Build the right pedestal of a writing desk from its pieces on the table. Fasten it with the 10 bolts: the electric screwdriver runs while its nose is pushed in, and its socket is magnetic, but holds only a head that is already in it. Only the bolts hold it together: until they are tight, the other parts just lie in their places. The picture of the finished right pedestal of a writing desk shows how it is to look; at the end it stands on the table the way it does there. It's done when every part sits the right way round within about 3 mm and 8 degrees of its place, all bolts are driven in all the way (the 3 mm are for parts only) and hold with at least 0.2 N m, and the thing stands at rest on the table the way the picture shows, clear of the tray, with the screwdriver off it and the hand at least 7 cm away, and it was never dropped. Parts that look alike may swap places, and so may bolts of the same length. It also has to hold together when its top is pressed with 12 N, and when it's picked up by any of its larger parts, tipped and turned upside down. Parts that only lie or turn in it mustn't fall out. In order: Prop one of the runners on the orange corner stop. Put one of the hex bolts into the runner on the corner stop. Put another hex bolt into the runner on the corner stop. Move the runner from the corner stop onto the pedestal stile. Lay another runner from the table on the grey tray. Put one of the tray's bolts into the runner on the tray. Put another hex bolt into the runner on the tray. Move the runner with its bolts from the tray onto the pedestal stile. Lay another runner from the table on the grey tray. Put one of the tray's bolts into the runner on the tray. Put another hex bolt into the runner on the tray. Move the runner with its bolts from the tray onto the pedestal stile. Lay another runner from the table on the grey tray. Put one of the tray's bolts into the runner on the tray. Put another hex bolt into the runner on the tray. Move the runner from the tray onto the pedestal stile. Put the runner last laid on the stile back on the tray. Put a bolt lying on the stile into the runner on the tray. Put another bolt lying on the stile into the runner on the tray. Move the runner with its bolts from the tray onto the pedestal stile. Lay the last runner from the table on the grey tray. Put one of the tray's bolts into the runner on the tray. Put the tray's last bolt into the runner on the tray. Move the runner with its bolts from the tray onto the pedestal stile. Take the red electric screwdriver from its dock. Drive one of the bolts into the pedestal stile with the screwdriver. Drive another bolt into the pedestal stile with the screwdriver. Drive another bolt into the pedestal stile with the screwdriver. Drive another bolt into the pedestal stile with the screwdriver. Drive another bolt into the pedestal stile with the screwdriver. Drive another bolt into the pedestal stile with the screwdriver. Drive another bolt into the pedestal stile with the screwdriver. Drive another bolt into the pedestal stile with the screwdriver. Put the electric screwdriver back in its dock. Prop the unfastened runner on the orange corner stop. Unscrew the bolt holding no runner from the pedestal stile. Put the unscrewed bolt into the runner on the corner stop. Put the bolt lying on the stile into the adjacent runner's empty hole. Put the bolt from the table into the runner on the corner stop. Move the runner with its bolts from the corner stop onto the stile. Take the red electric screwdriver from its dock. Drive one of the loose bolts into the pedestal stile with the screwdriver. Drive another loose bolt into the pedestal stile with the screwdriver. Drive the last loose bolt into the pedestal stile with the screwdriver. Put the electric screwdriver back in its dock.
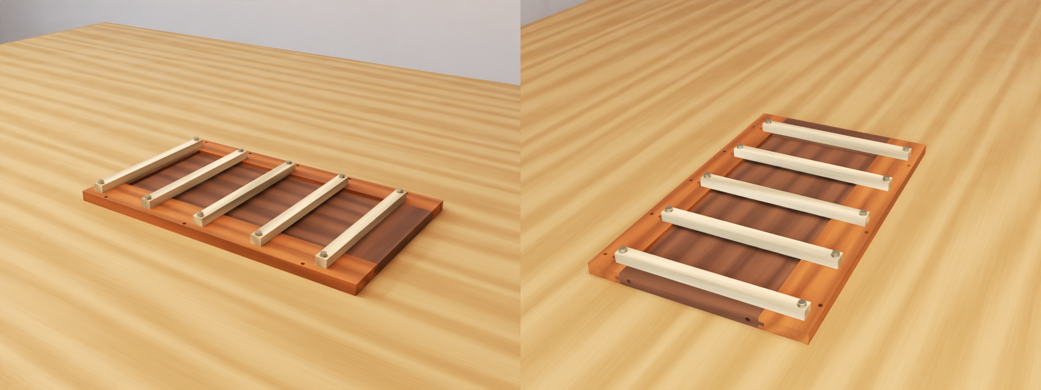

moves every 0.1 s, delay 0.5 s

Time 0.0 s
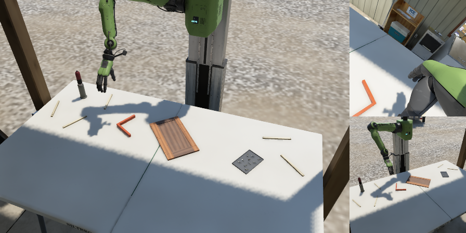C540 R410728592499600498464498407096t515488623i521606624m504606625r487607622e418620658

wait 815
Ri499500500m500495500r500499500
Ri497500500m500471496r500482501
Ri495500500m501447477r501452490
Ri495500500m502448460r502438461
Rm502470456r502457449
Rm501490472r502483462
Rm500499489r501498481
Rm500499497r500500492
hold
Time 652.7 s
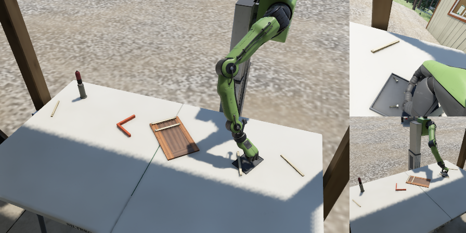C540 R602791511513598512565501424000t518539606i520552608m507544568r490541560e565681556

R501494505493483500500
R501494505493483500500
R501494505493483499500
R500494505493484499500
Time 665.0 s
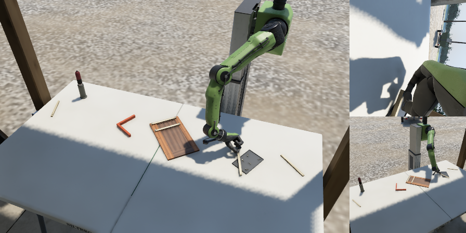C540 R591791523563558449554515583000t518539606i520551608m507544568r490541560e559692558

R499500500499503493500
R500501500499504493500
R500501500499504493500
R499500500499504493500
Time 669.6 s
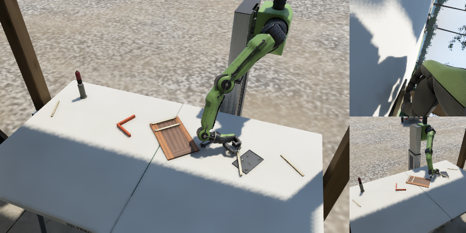C540 R590790523568537437567501574000t518536606i519554608m507544569r490541561e566710566

R499499501
Rt500499500i500501500
R499499500t500498500i500502500
Rt500499500i500501500
R500499500t500497500i499503500
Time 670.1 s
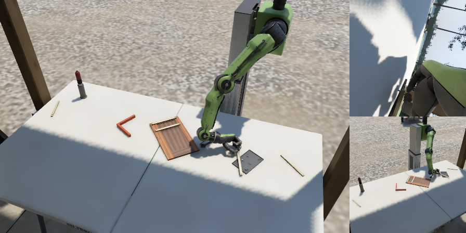C540 R590790523568537437567501574000t517537606i519557608m507544573r490540565e566710566

R500498501500500499500
R499496501500499499500
R500494500500498499500i500501500
R500493499500498499500
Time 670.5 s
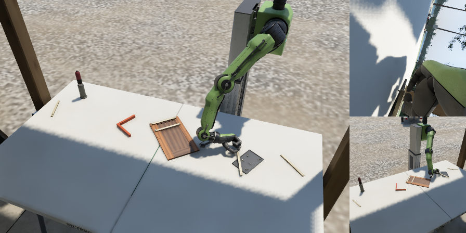C540 R590790523568537437567501574000t517536606i519558608m506543575r490540566e566710566

R500494500500498499500
R500495500500498499500
hold
hold
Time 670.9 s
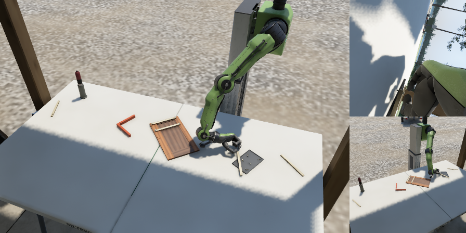C540 R589789523570536438566500575003t517534606i518560608m506543575r490540566e566710566

hold
hold
hold
hold
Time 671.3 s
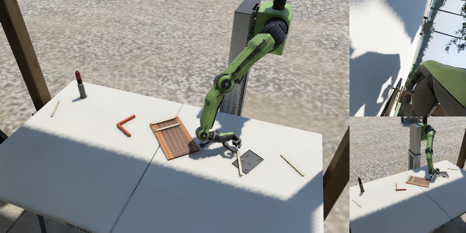C540 R589787523572536440564499577003t517534606i518560608m506543575r490540566e565709565

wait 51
R500496500500499499500
R501490500500496498500
R507484496500494496500
R517481489501492495500
R528482482503493495500
R537486477504494495500
R541491475503497496500i500499500
R541494473503499498500
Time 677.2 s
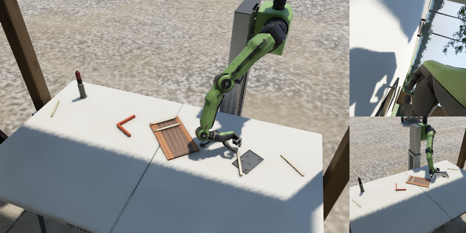C540 R591783522576533444560497580003t517534606i518560608m506543575r490540566e565707563

R541496473504501499500
R541497473504503499500t500501500
R542499474504504499500
R543500475504506500500
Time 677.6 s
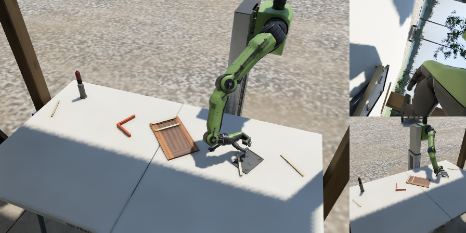C540 R606776513582530452553489584003t517534606i518560608m506543575r490540566e568704555

R543500475504508500500
R543500475504509500500
R543500475505510500500
R543500474506512499500
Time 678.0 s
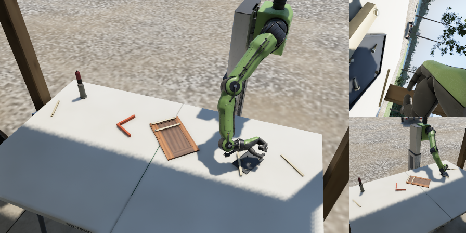C540 R624775502581532451556483581003t517534606i518560608m506543575r490540566e574705550

R543500473507513498500
R541500473508514498500
R538500476508514498500
R534500480507513497500
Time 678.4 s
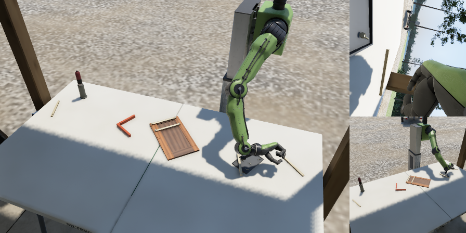C540 R643775490574536443566478572002t517534606i518560608m506543575r490540566e579708546

R527501484506511497500
R519501489505508498500
R510501494503505499500
R504500497
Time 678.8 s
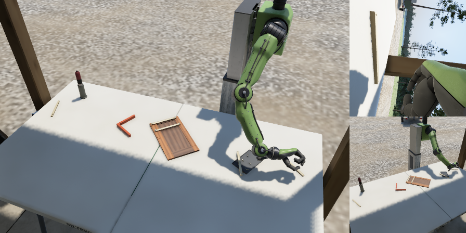C540 R660775478562541433578469554002t517534606i518560608m506543575r490540566e587713545

hold
hold
hold
hold
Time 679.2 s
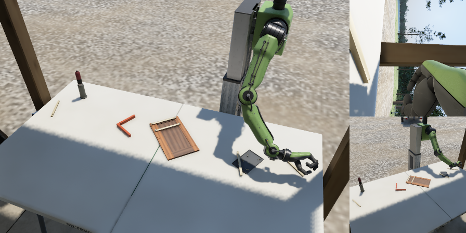C540 R669775473555544429583462541002t517534606i518560608m506543575r490540566e593717545

R498500500 B496500495
R492502496 B487500482
R479504491501501500500 B475501465
R465505488501502500500 B464502450
R459505489500503499500 B456502441
R465504492500503499500 B452503435
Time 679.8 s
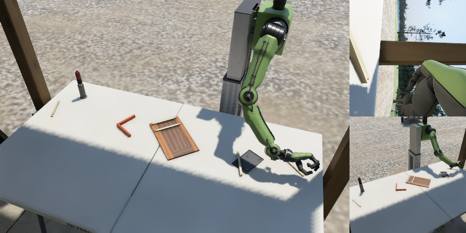C540 R669775473555544429583462541002t517534606i518560608m506543575r490540566e592717546

R475503496500503499500 B450503431
R484502499 B451503433
R497501500 B455503439
R509500500500500501500 B462502448
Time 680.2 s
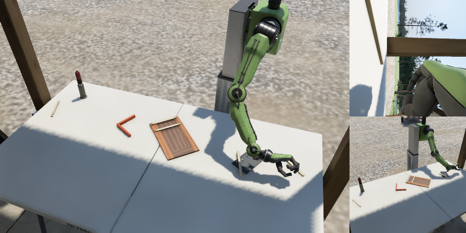C540 R627778472544545422588462528002t517534606i518560608m506543575r490540566e567716557

R522498498500498501500 B471501462
R534495496500497501500 B482501478
R541494496500497501500 B493500491
R539494498500497501500
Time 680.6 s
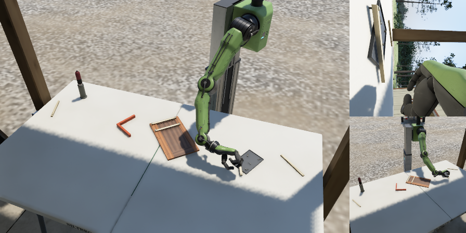C540 R564779487525544414592461507002t517534606i518560608m506543575r490540566e534717582

R530495500500498501500
R516496501
R506497502
hold
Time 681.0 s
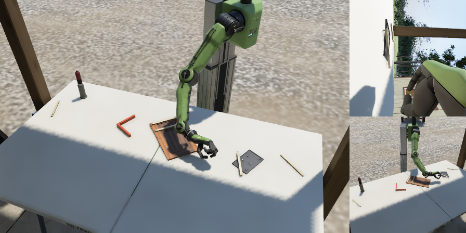C540 R549777499519544412592462500002t517534606i518560608m506543575r490540566e521717595

hold
hold
hold
hold
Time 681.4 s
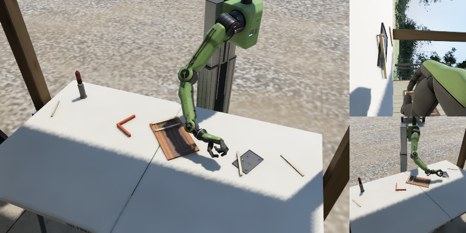C540 R560775499520544413593463503002t517534606i518560608m506543575r490540566e520717596

hold
hold
hold
R501500500
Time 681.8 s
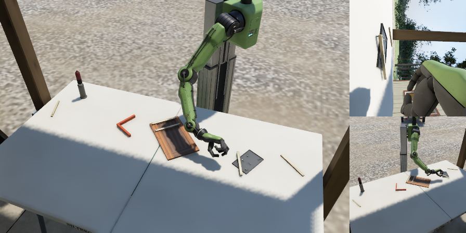C540 R560775499520544413593463503002t517534606i518560608m506543575r490540566e520717596

R503499499502501499500
R506499498506502497500
R508500497509504495500
R511500496511506494500
R513499495513508493500
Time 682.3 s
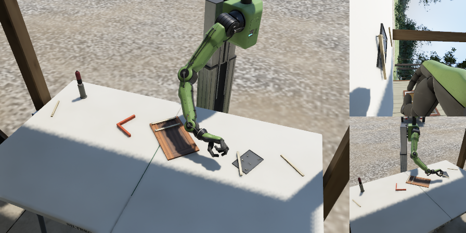C540 R560775499520544413593463503002t517534606i518560608m506543575r490540566e520717596

R513499495513509492500
R513499496513510492500
R514500496513510493500
R513499496512511493500
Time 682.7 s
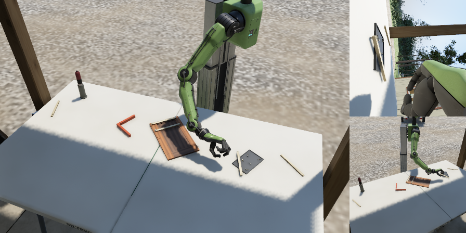C540 R563775498518553417590457492002t517534606i518560608m506543575r490540566e520717596

R512499497512511493500
R512499497511512493500
R512500497511513493500
R512500497510513493500
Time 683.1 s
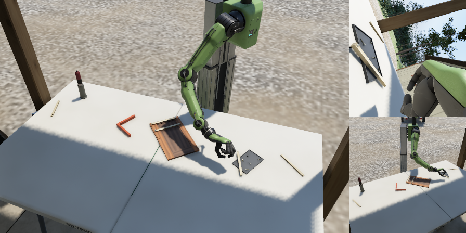C540 R569776496514567427582451470002t517534606i518560608m506543575r490540566e521717596

R511500498510513493500
R511500498510513493500
R511500498509514493500
R510500498509514493500
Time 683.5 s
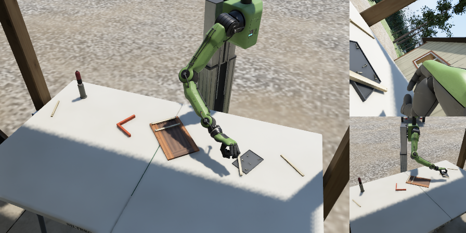C540 R574776495509578438568450447002t517534606i518560608m506543575r490540566e522718596

R510500498509514493500
R509501499509514493500
R508501498508514493500
R509503498508514493500
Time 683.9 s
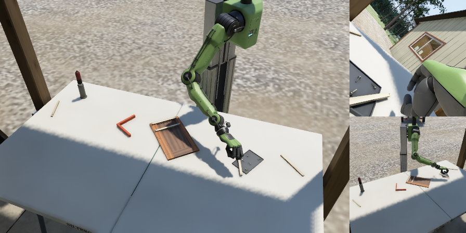C540 R578777494506585448550453428002t517534606i518560608m506543575r490540566e526721595

R510503498508514493500
R509504499509514493500
R508505499509514494500
R508508499509514494500
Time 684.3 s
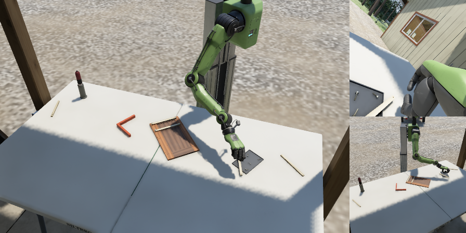C540 R581777494506590458531458415002t517534606i518560608m506543575r490540566e530724595

R507509499509514494500
R506511500508513494500
R505514500508512495500
R503516499506508496500
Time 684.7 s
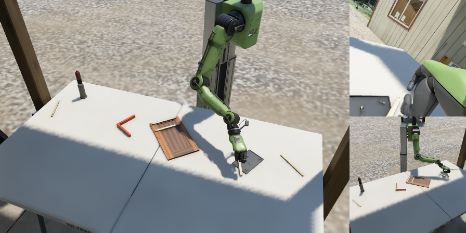C540 R585780494508595470504469405002t517534606i518560608m506543575r490540566e540728593

R502516500504505498500
R500509500
hold
R500500500500500500500
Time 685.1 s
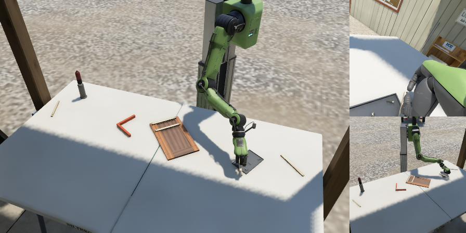C540 R588785494512597480483482403002t517534606i518560608m506543575r490540566e548730590

hold
R500500500
hold
hold
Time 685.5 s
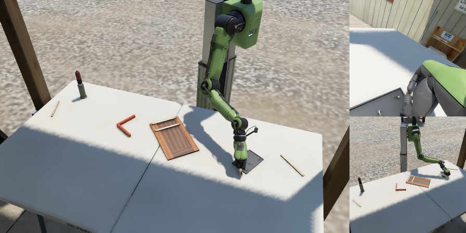C540 R589790494513598483478486403002t517534606i518560608m506543575r490540566e551731590

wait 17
R501500500
R505503500
R509507500501499499500
R511510500502499499500
R510510499502499499500
R507508500
R502506501
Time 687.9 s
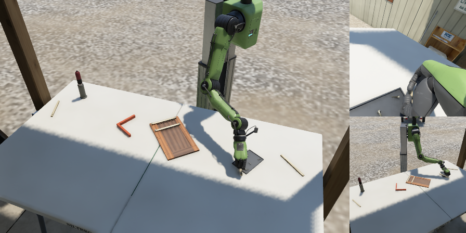C540 R589790494513598484478487403002t517534606i518560608m506543575r490540566e552731589

R500503500
hold
hold
hold
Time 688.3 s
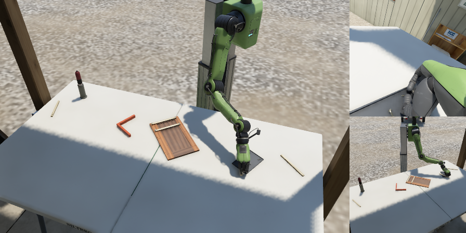C540 R593794494515598486479489403002t517534606i518560608m506543575r490540566e557732589

hold
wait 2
R500501500
R500502500500500500500
hold
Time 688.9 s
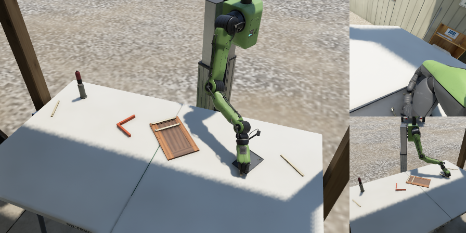C540 R593795494515598486480489403002t517534606i518560608m506543575r490540566e557732589

R501501501
hold
R500501501
R500501500
R500501500
R500500500
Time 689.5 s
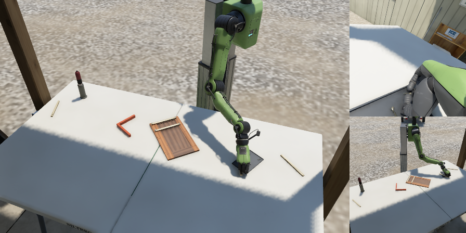C540 R593796494515598486480490403002t517534606i518560608m506543575r490540566e558732589

hold
Rt500500501
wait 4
Rt501500500
hold
hold
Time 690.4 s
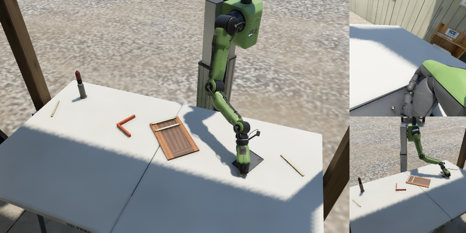C540 R593796494515598486480490403001t518535607i518560608m506543575r490540566e558732589

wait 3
Rt500500501
hold
hold
Rt499499500i500499500
Rt499504500i500495500
R500501499t500504500
R500501500i501495500
R500501500i501495500
Rt500502500
Rt500503500
Rt500500499i500498498
R500501500500500500500t500501499i500497498m500500497r500500498
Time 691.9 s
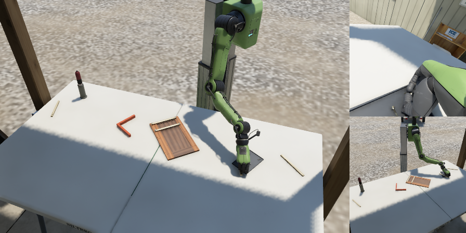C540 R594796494515598486480490403000t517539606i519556608m506543574r490540566e558732588

Rr500500497
Ri500498499m500500497
R500497500m500500497r500501497
R500492500
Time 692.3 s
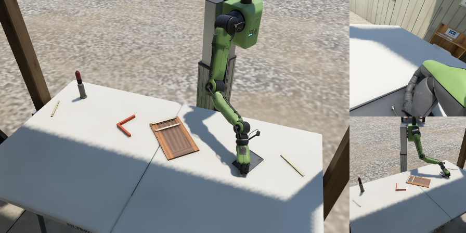C540 R594796494515598486480490403000t518540607i519553609m506543574r490540566e558732588

R499488500499500501500m500500498
R499487501
R500490500r500500499
hold
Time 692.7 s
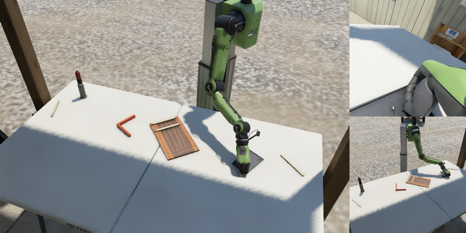C540 R594796494515598486480490403000t517539606i519552608m506543571r490540563e558732589

hold
hold
hold
hold
